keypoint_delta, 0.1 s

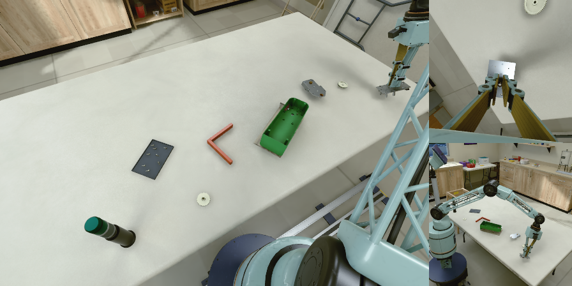R 787 582 706, 18 93 -31, 16 28 95, 10. Base. Head 2 57. Camera 664, 0 84 55, 100 0 0

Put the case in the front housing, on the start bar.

R477508515538482487542476466
